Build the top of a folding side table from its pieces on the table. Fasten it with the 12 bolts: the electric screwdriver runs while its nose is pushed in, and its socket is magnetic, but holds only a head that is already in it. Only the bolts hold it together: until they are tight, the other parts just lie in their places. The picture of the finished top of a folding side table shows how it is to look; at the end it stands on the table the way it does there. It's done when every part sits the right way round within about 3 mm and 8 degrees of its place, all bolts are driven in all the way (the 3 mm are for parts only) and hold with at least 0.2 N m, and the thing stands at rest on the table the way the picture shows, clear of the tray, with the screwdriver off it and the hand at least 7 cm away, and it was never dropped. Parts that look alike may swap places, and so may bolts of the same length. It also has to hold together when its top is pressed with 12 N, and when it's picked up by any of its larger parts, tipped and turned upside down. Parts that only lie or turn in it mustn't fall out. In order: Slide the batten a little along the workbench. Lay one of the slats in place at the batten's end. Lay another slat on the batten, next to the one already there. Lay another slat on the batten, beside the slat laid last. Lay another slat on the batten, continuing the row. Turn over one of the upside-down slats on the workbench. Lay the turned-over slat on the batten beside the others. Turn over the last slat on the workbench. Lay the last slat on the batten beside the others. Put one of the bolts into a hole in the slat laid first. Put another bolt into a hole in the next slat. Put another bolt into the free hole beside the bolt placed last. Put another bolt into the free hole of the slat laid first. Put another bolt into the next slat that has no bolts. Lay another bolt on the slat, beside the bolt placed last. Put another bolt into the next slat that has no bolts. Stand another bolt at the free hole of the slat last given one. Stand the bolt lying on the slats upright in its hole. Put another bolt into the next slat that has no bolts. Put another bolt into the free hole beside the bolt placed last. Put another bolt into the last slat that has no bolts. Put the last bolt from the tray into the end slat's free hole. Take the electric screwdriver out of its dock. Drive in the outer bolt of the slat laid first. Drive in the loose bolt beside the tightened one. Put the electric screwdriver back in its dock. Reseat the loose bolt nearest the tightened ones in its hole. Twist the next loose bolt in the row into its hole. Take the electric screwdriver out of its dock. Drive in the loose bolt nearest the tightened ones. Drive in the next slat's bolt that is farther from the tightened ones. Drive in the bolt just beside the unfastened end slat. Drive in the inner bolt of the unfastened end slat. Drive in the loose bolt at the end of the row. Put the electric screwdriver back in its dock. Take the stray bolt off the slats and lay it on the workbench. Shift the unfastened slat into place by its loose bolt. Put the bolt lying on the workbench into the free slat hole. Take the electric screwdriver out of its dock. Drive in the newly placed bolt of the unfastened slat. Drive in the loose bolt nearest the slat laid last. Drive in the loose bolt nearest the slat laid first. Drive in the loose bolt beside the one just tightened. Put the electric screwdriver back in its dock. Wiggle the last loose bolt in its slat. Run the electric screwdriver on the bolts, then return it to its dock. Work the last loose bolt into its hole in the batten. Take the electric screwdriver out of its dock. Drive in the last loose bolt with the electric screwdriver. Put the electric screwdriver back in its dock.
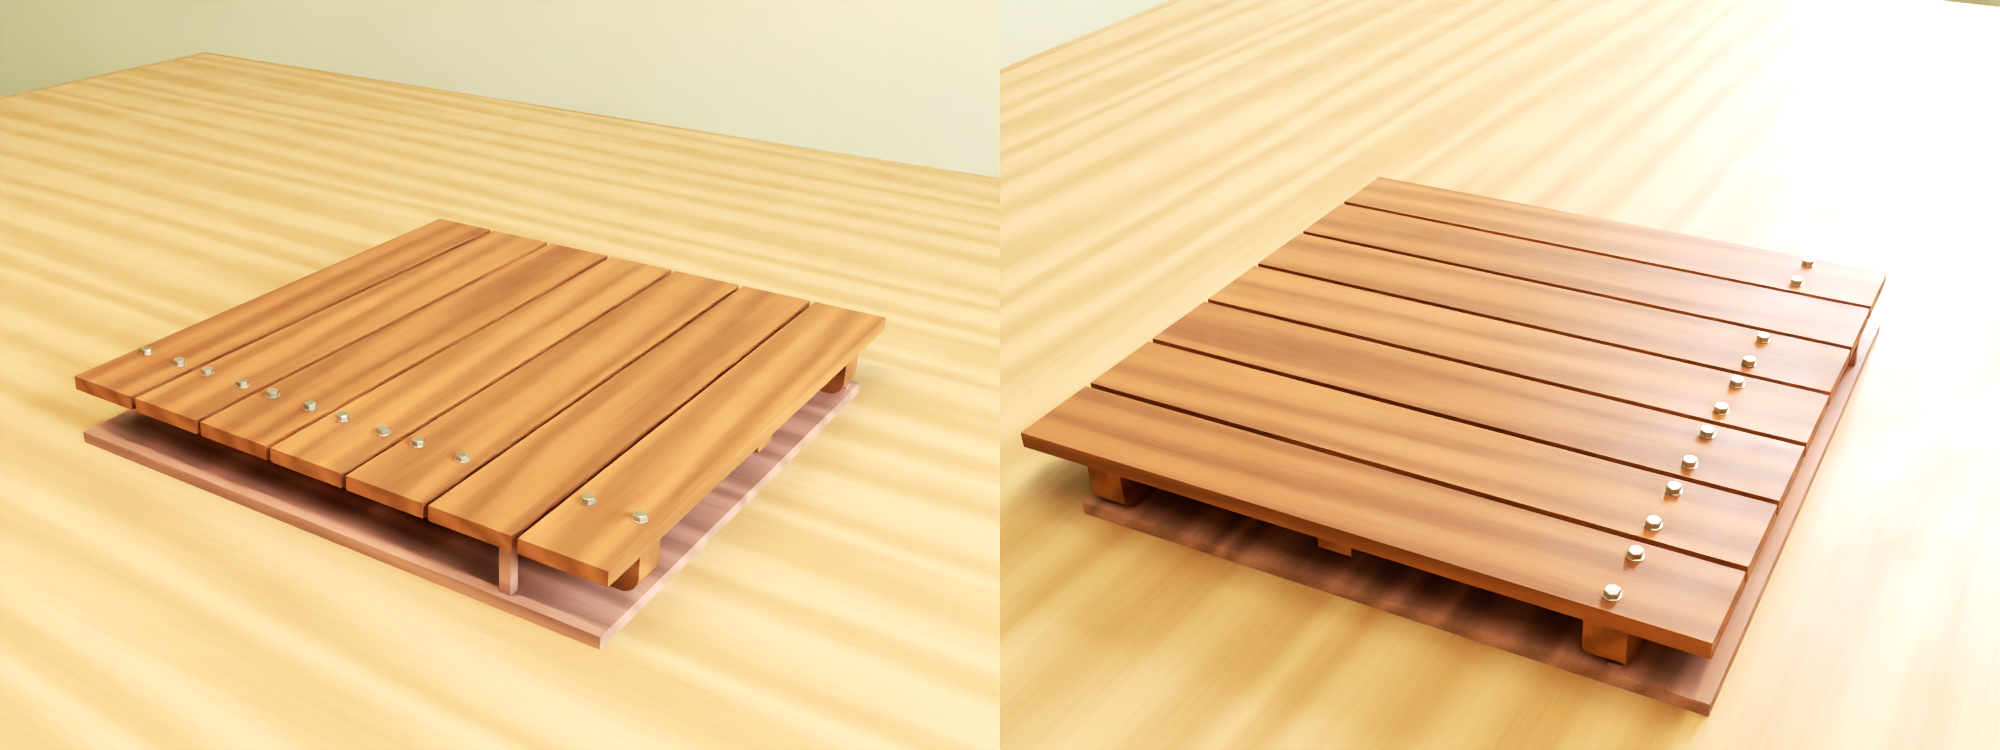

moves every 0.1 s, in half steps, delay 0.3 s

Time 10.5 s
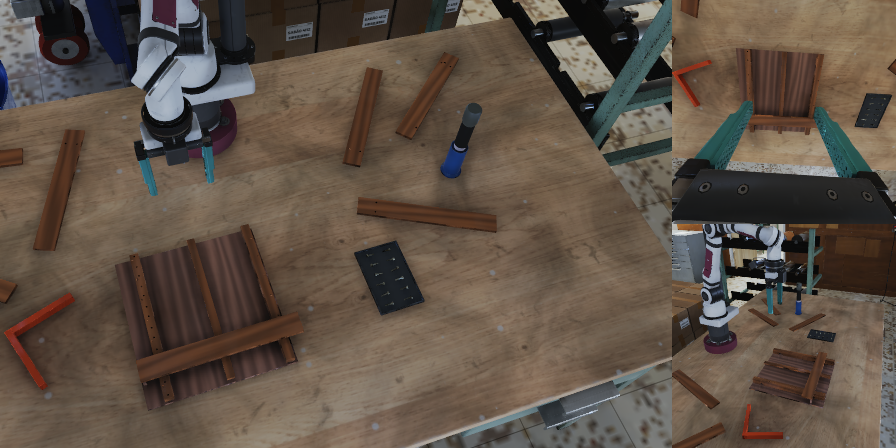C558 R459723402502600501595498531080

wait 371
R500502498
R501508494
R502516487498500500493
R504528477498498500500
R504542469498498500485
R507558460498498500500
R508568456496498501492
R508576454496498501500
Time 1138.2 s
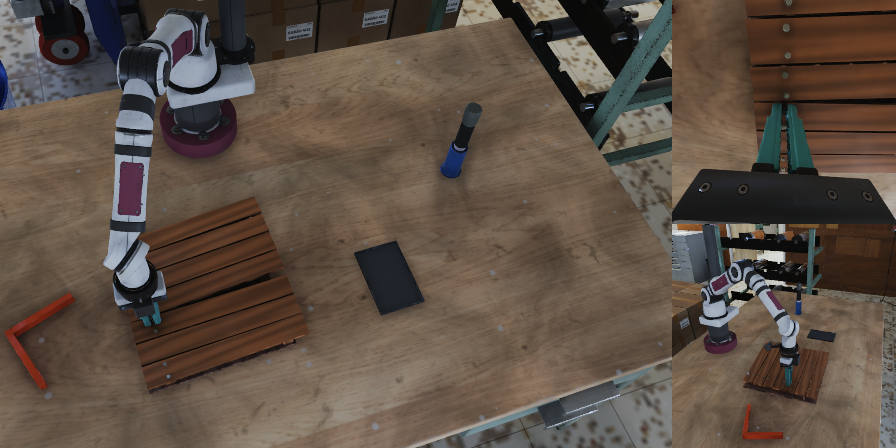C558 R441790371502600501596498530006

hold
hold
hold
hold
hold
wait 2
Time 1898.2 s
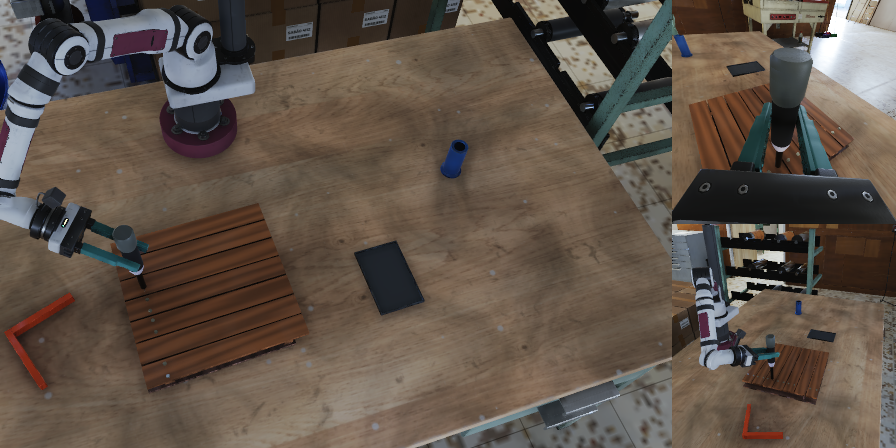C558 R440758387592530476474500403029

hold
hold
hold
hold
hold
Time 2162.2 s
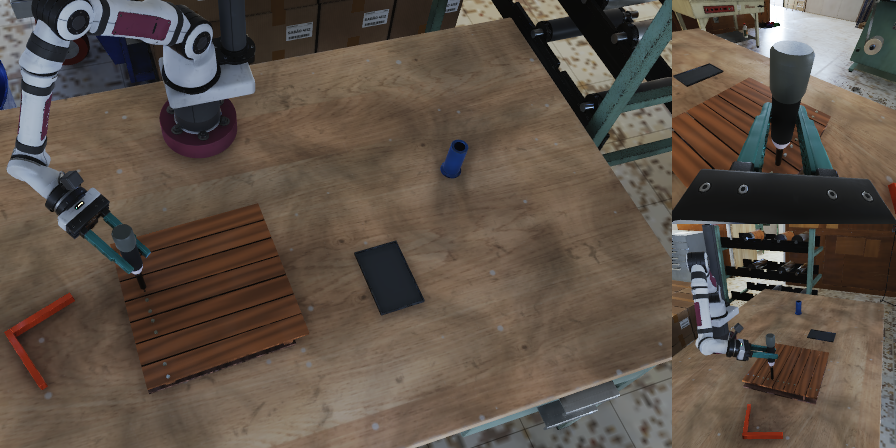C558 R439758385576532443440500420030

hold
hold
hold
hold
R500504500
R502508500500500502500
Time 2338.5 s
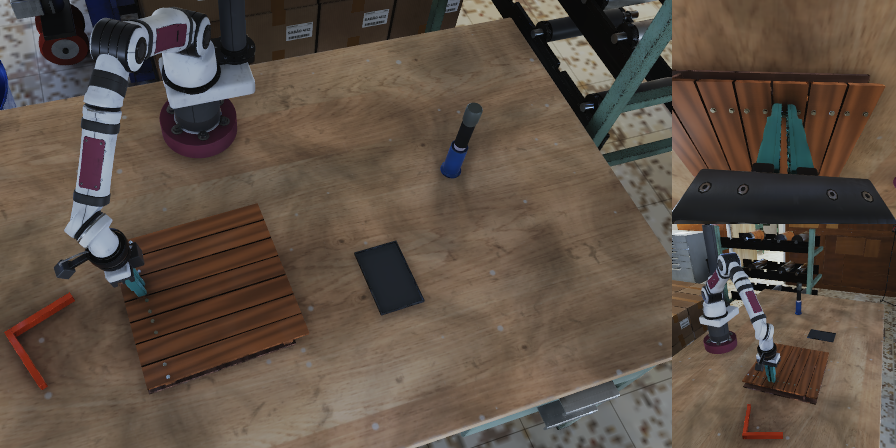C558 R435790388516598507470498595006

R500502498501500494500
R500502498501500494500
R500502498501500494500
R500502498501502494500
R500502500501502494500
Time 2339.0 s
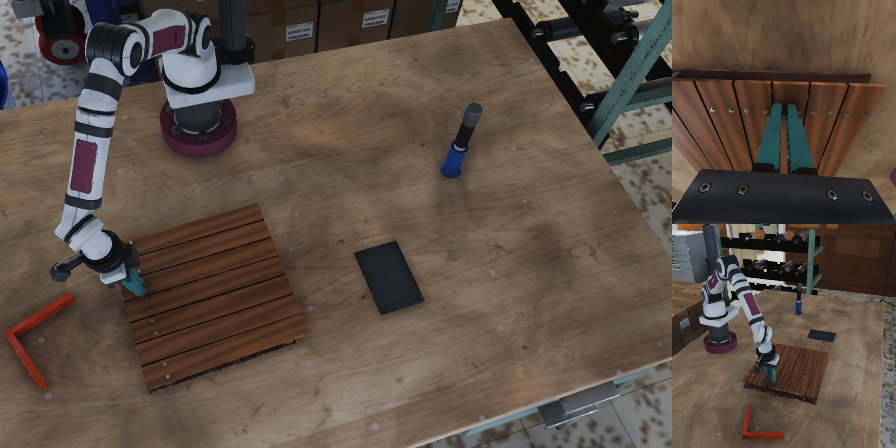C558 R435790388521597509470498595006

R500502500503500493500
R500502498503500493500
R500502498503500493500
R500502498501502494500
R500502498501502496500
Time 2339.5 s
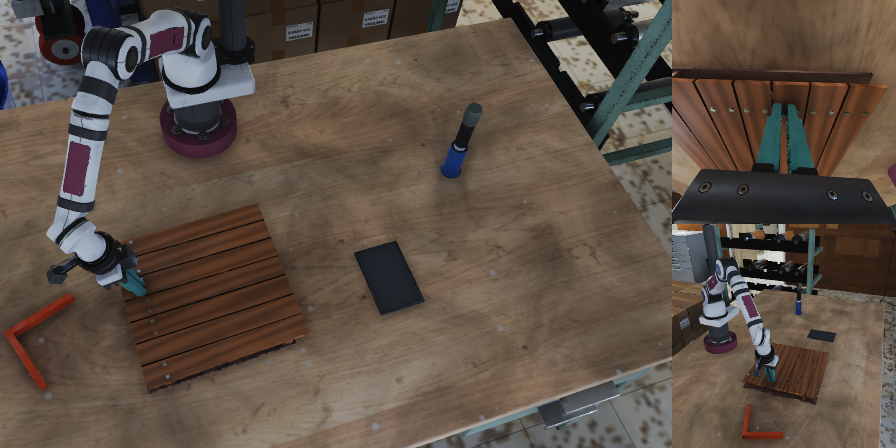C558 R435789388526596510470498595006

hold
R500502498500500498500
hold
hold
hold
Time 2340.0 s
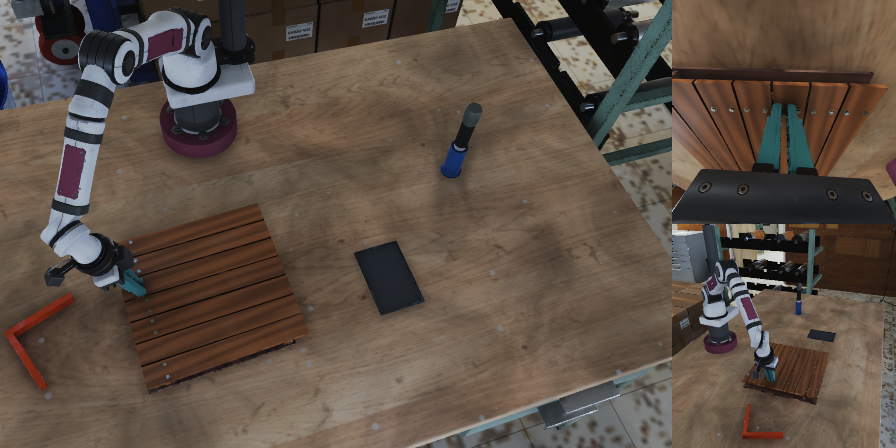C558 R435789388529595511470498595006

R500502500500502500514
R500502500500502500505
hold
R500502498
hold
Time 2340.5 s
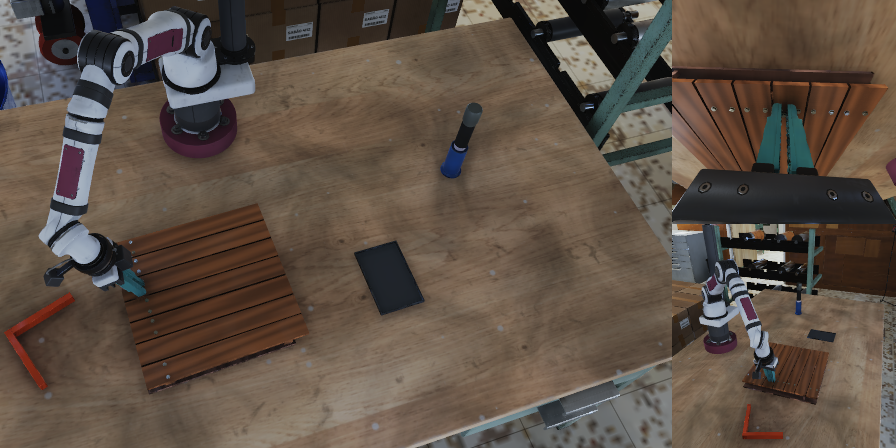C558 R435789388529595511470498595012

hold
hold
hold
hold
hold
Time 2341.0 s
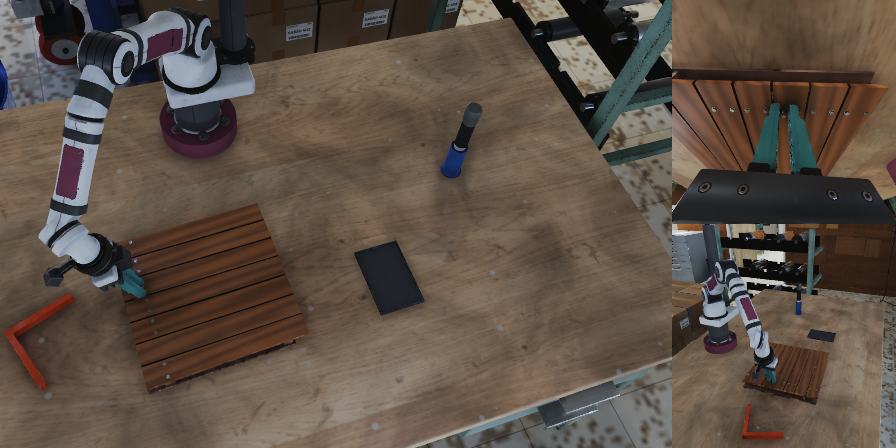C558 R435789388529595511470498595011

hold
hold
hold
hold
hold
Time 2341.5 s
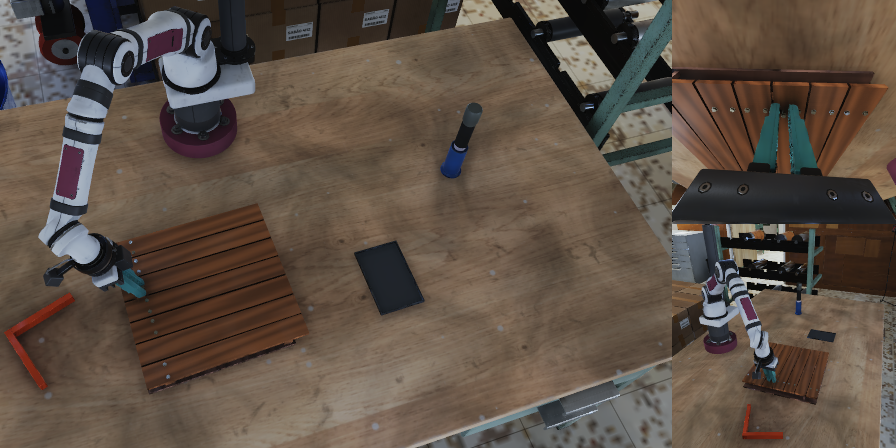C558 R435789388529595511470498595011

R500500500499500504500
R500498500496500511500
R500500500495500517500
R500500500494500523500
R500500500492500526500
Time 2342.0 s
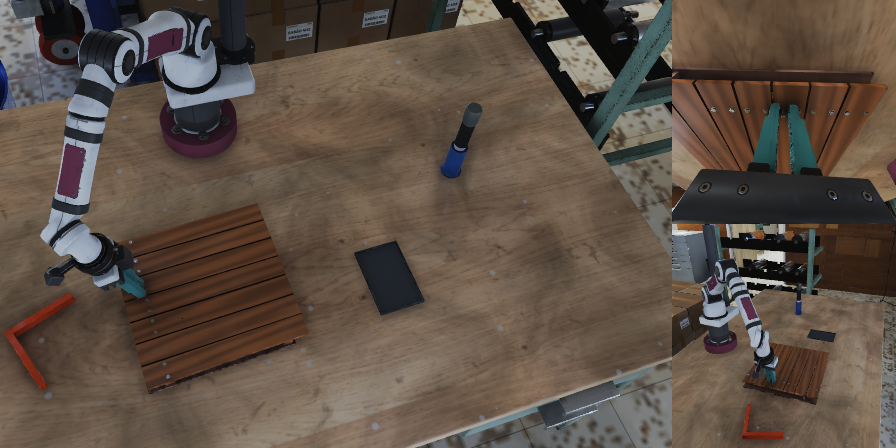C558 R435789388526596510470498596011

R500500500492500526500
R500500500495500517500
hold
R500500500500498502500
hold
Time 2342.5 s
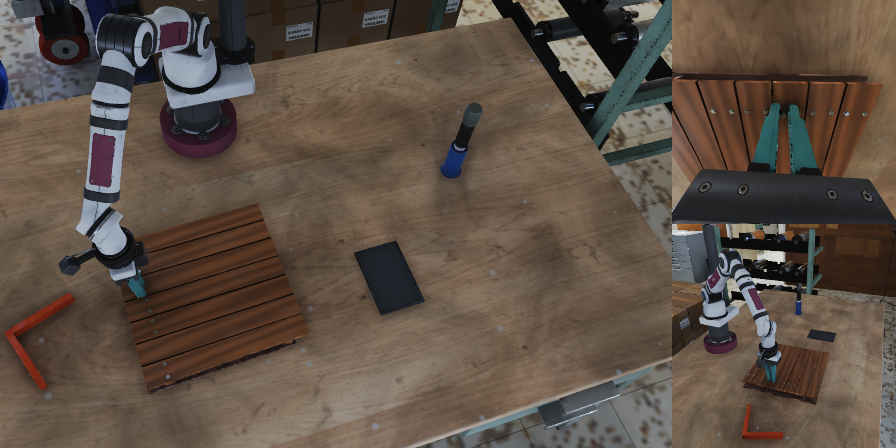C558 R434790388505600503471498596011

hold
hold
R500498502
R502498502498500502500
R507500503499500506500
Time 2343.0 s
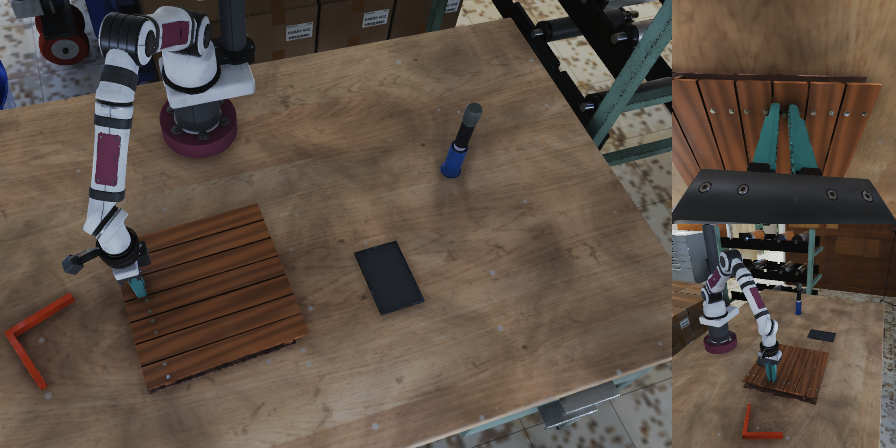C558 R435790388505600504470498595011

R509500503499500506500
R508502501499500504500
R506502501499500504500
R502502502
hold
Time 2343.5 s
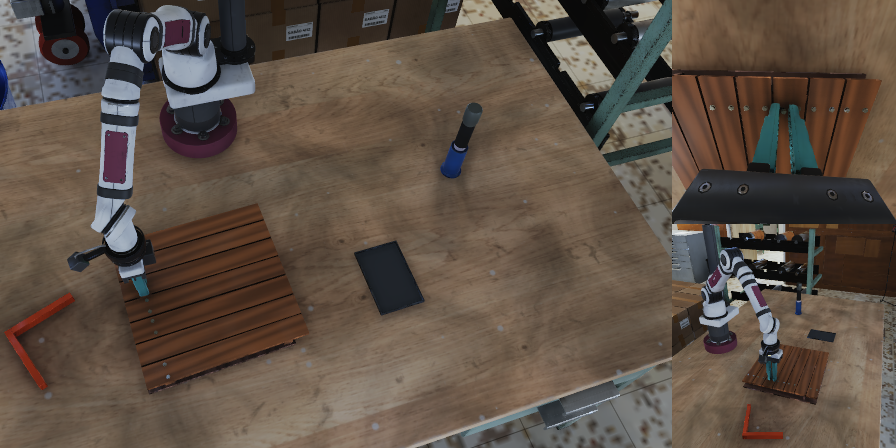C558 R436789388501600502470498595011

hold
hold
hold
hold
hold
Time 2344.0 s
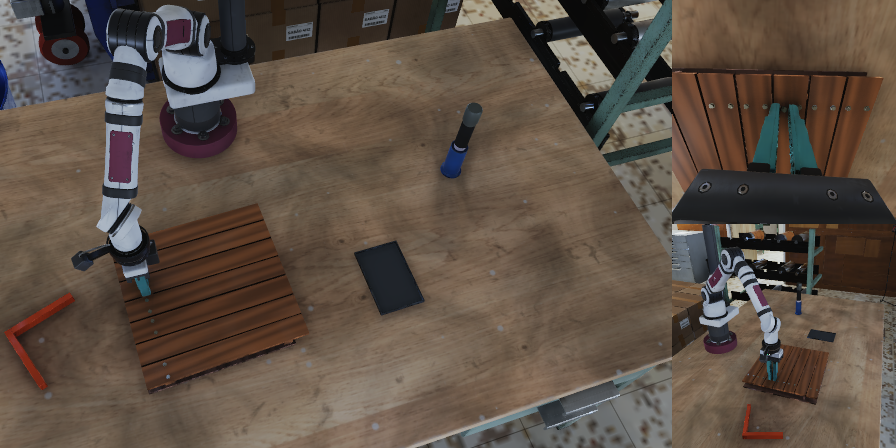C558 R436790388499600502470498595011

hold
R500502500500500500489
hold
hold
hold
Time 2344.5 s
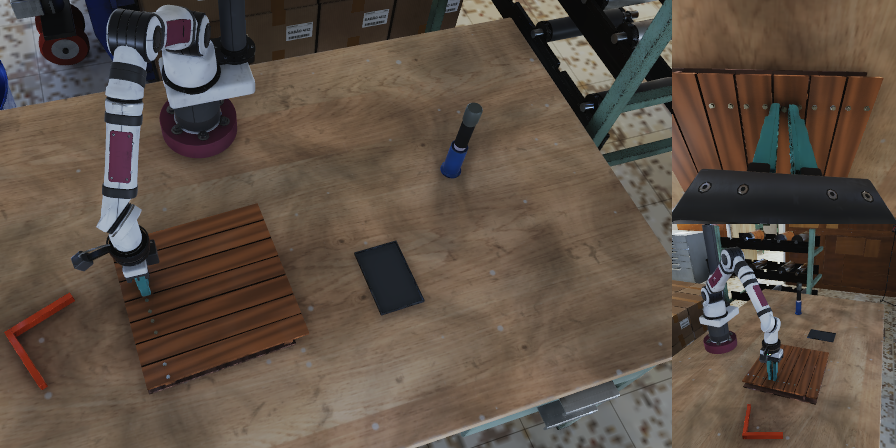C558 R436790388499600502470498595011

hold
hold
hold
hold
hold
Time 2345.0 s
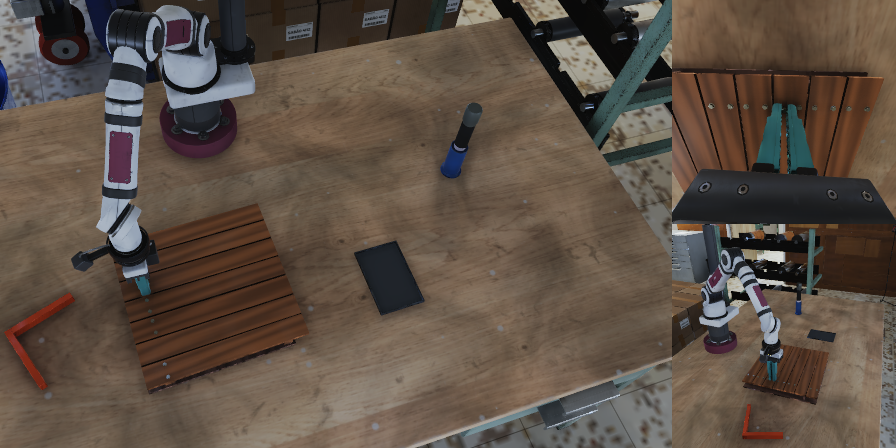C558 R436790388500600502470498595006

hold
hold
hold
hold
hold
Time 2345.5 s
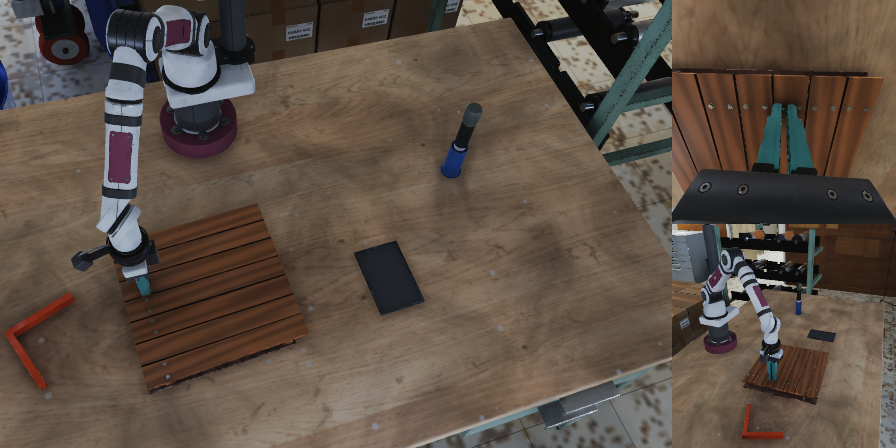C558 R436790388500600502470498595006

R500500500499500504500
R500500500497500507500
hold
R500502500499500504500
R500502500499502506500
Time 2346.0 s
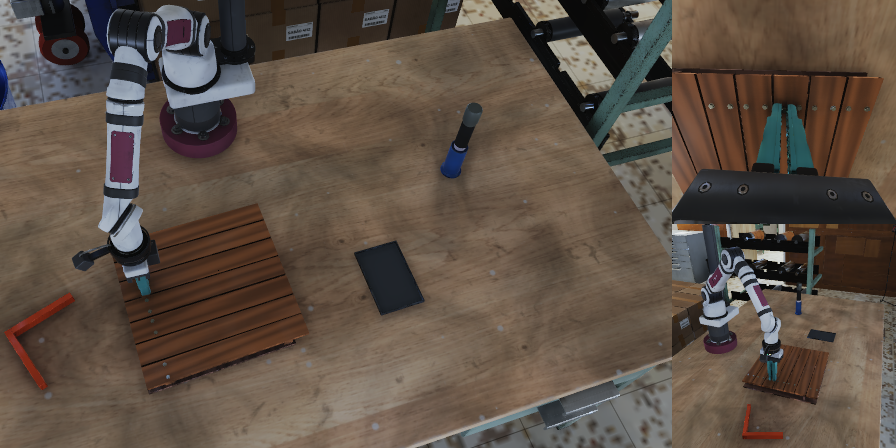C558 R436790388497600501470498595006

R500502500499500506500
R500502502499500506500
R500502502499500506500
R500502502499500506500
R500502502499500506500
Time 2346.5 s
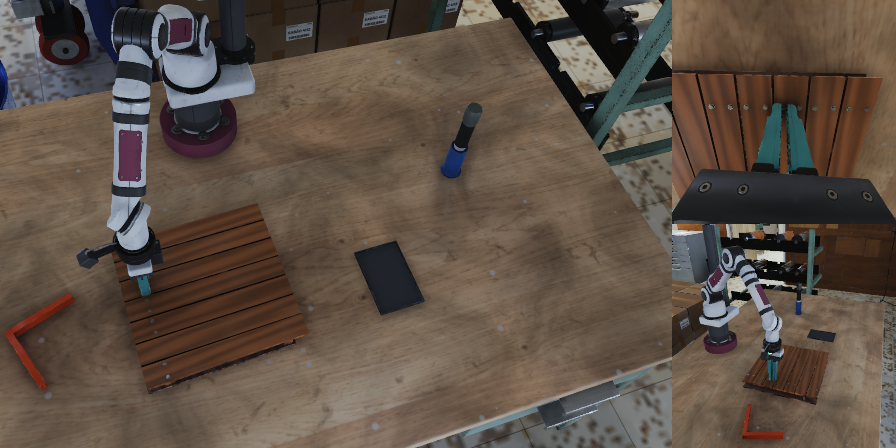C558 R436790388493600500471498596006

R500502502499500506500
R500502502499500506500
R500502502499500506500
R500502502499500506500
R500502502499500506500
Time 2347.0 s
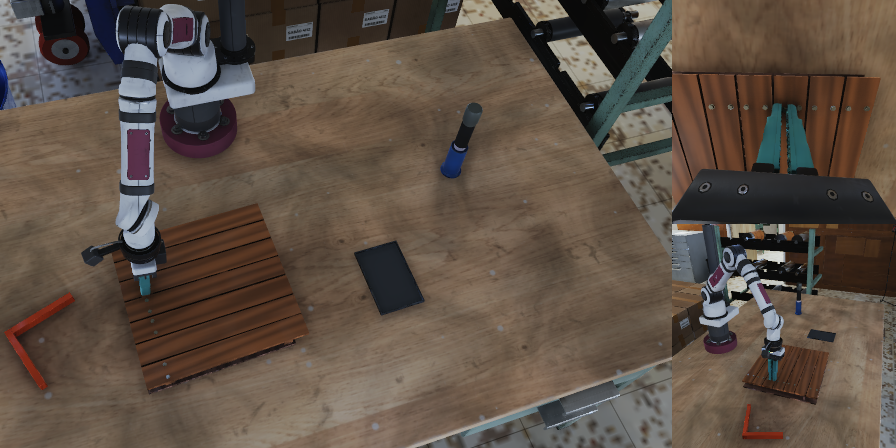C558 R436790388488599498471498596006

R500502500499500506500
R500502500499500506500
R500502500499500506500
R500502500499500506500
R500502500499500506500
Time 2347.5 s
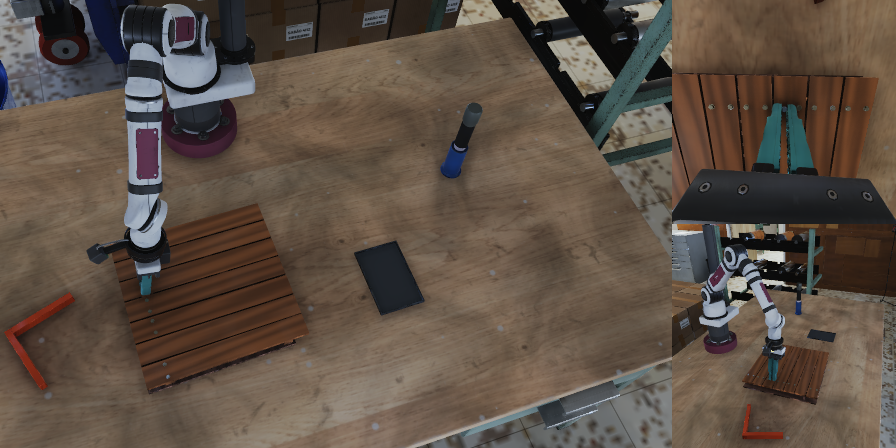C558 R436790388483598497471498596006

R500502500497500507500
R500502500497500507500
R500502502499500506500
R500502502499500506500
R500502502499500506500
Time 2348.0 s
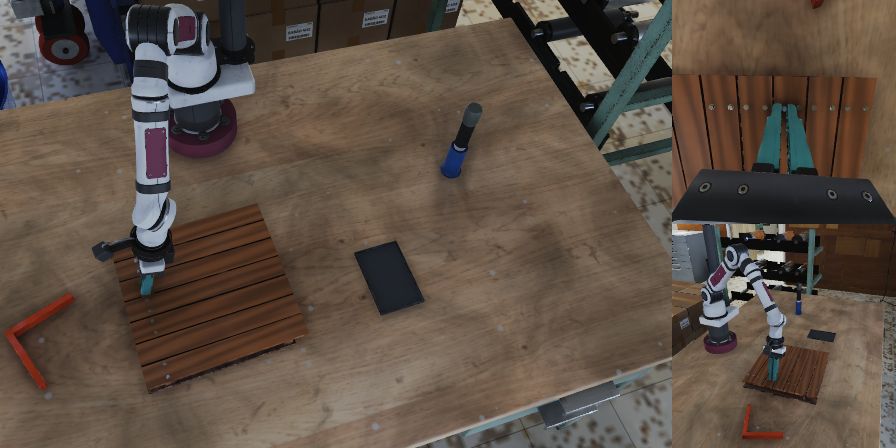C558 R436790388478597495471499596006

R500502502499500506500
R500502502499500506500
R500502502499500504500
R500502502499500504500
R500502502499500504500
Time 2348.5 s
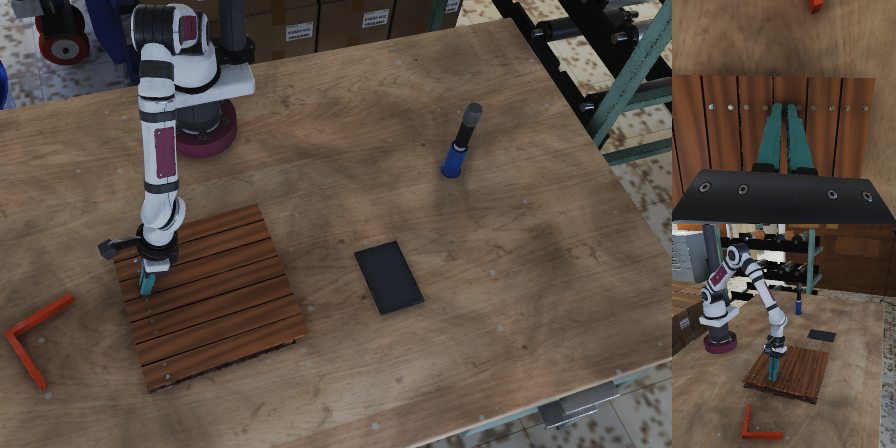C558 R436790388473596493471499596006

hold
hold
hold
hold
R500502502502500502514
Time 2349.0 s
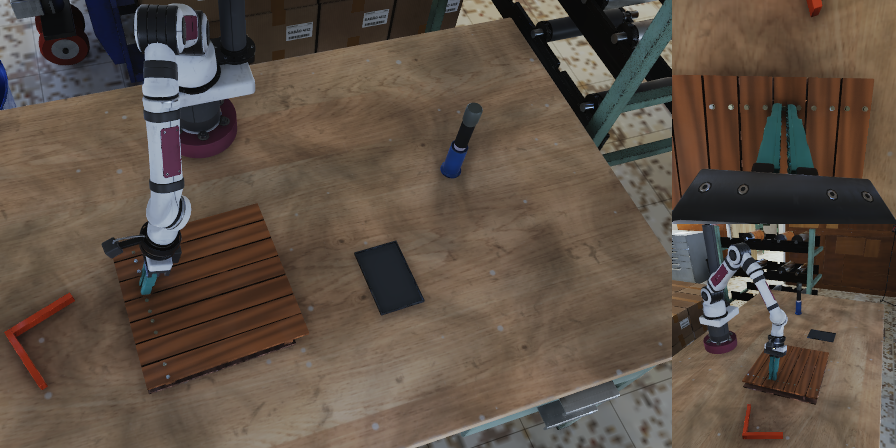C558 R436790388471595492471499596006

R500502502502500502505
hold
R500502502500502500500
hold
hold
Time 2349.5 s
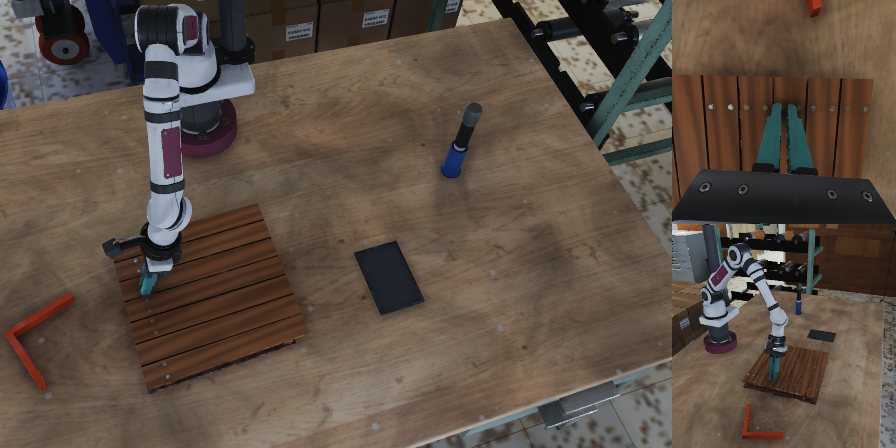C558 R436790388470595493471498596006

hold
hold
hold
hold
hold
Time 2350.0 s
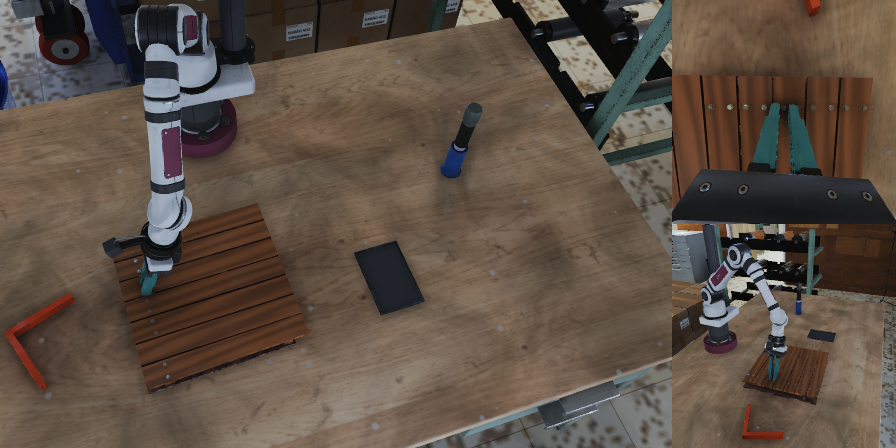C558 R436790389470595493472498596011

hold
R500502500502500498500
R500500500503500491500
R500500500503500485500
R500500500506500479500
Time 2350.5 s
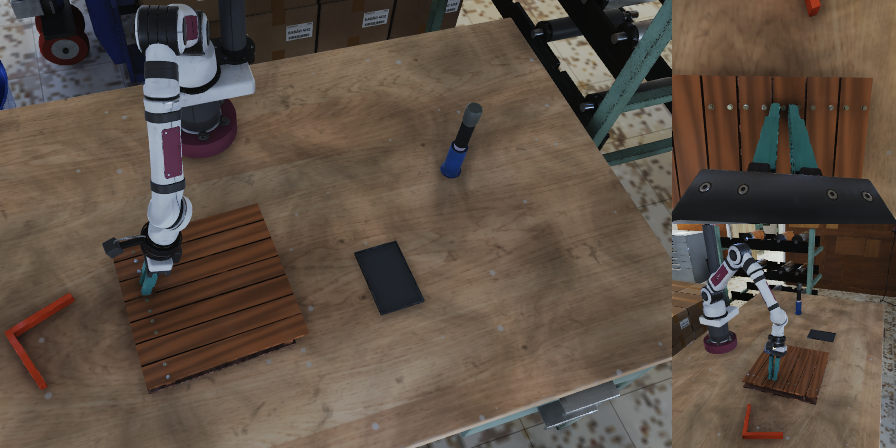C558 R436790389470595493472498596011

R500500500508500474500
R500502498508500474500
R500502498506500479500
hold
hold
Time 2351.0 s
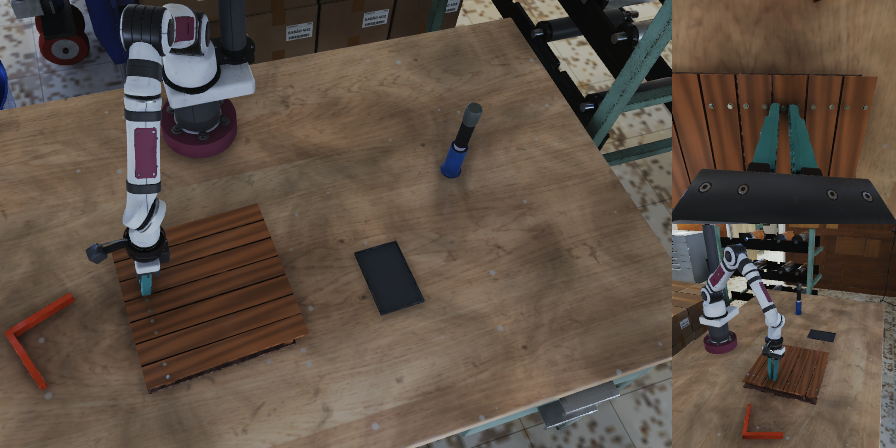C558 R436790388490599499471498596011

hold
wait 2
R498500500500500498500
R496498501
R496498499501500496500
R493500497503500493500
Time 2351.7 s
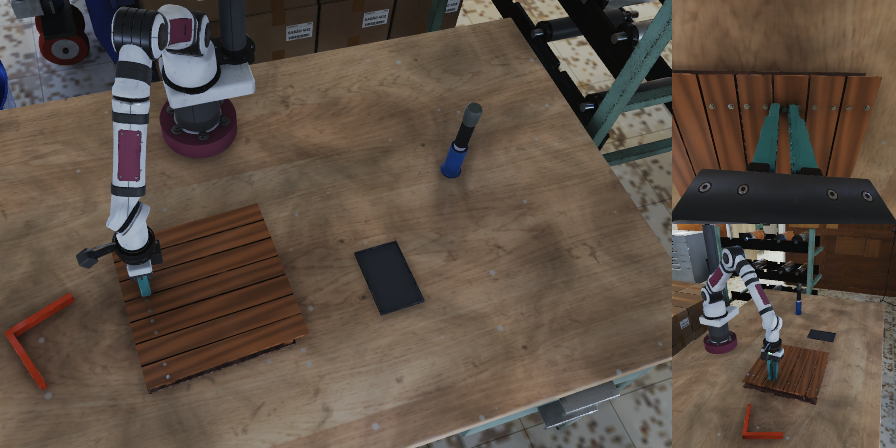C558 R436790388495600500471498596011

R493500497
R494500499501500496500
R496502501
R498502500
hold
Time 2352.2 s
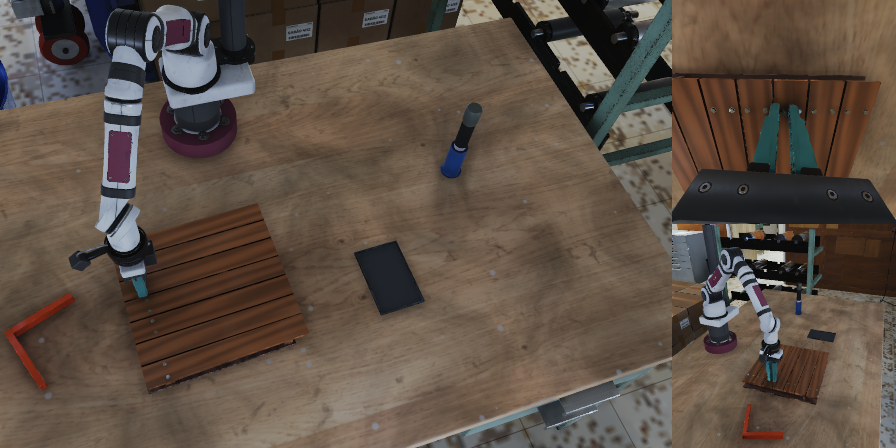C558 R435790388499600502471498596011

hold
hold
hold
hold
hold
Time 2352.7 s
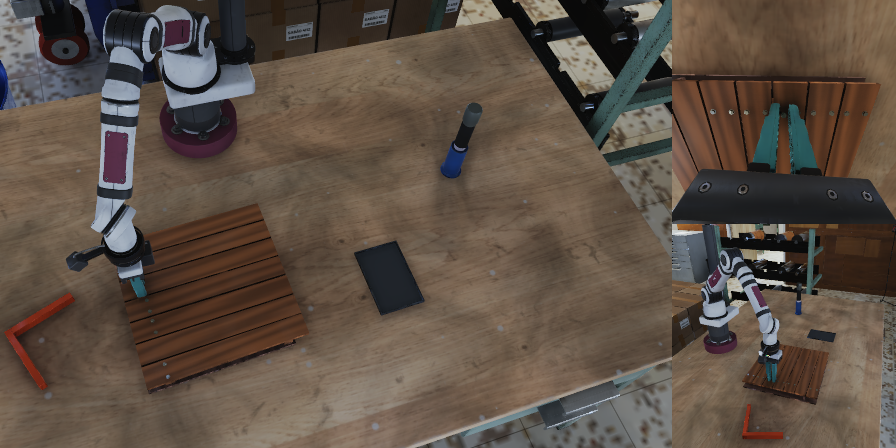C558 R434790388500600502471498596011

R500502500500500500489
hold
R500500500
hold
hold
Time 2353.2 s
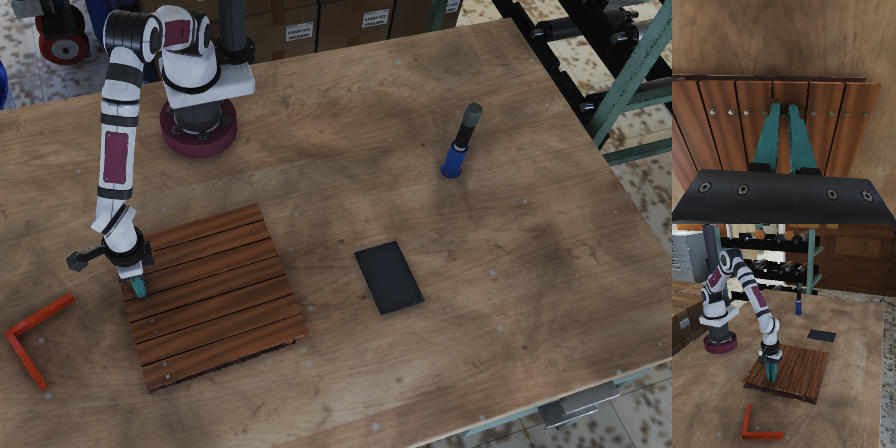C558 R434790388500600502471498596006

hold
hold
hold
hold
hold
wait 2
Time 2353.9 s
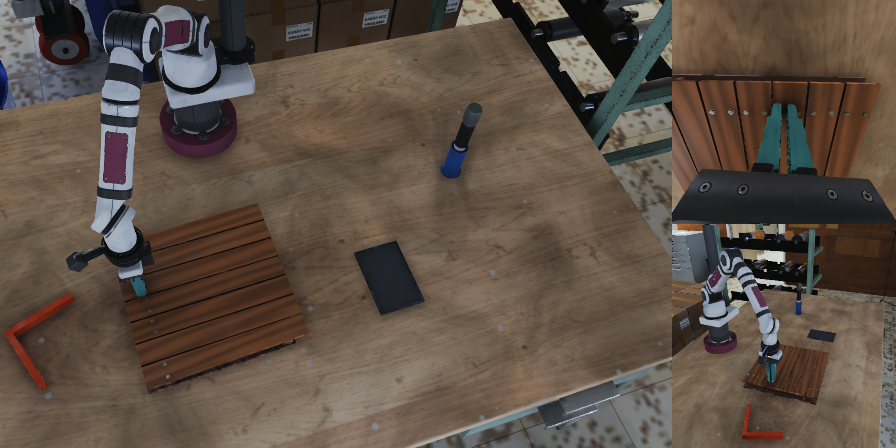C558 R434790388500600502471498596006

R500500500500500500500
R500500500502500498500
R500500500501500496500
R500500500501500494500
R500502500501500494500
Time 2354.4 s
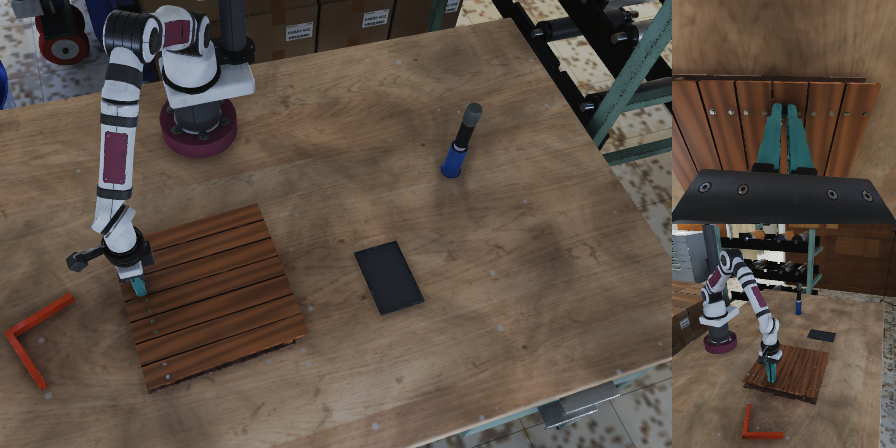C558 R434790388501600503471498596006

R500502500501500496500
R500502500501500496500
R500502500503500493500
R500500500503500493500
R500500500501500494500
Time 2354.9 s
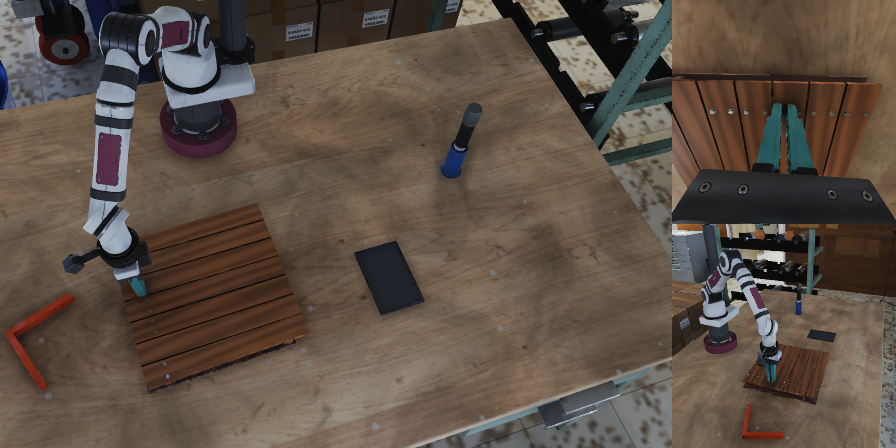C558 R435790388505600503470498596006

R500500500501500494500
R500500500503500493500
R498500500503500493500
R498500500503500493500
hold
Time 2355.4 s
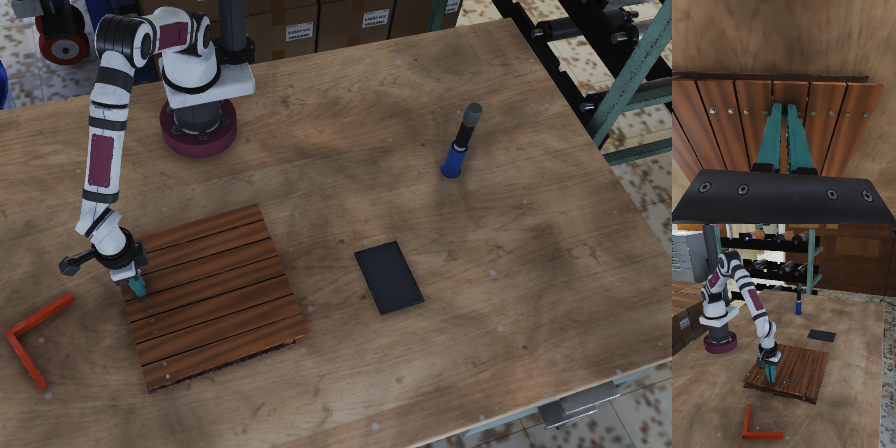C558 R435790388510599505470498595006

R498500500501500496500
R498500500501500494500
R498500500503502493500
R498500500503502493500
hold
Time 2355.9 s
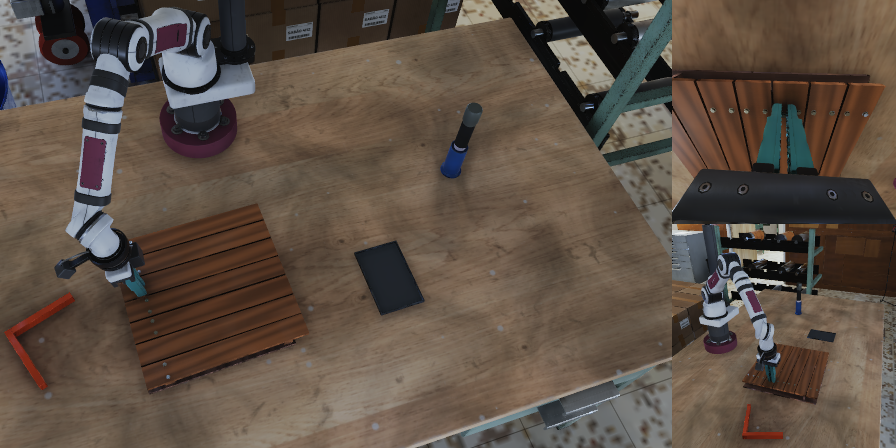C558 R435790388515599506470499595006

R498502500501500496500
R498500500503500493500
R498500500503500493500
R498500500501500496500
R498500500501500496500
